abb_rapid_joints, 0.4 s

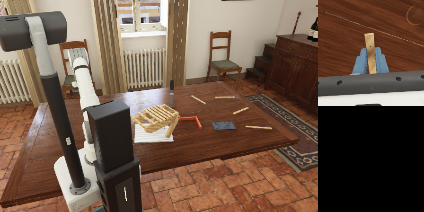R joints 11 43 79 0 58 -15, 686 -119 144, 1 1 -100, 6 -100 -1, 15. Torso joints 455. Base. Camera -782 227 874, 70 -50 -50, -58 -82 0
MoveAbsJ [10.9,43.2,78.8,0.4,57.7,-14.9], vmax, fine, tool0;
g_MoveTo 14.9;
Set_torso [455.0];
Set_base [0.0,0.0,0.0];

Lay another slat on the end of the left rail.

MoveAbsJ [18.7,37.6,81.0,0.4,60.4,-22.7], vmax, fine, tool0;
g_MoveTo 10.1;
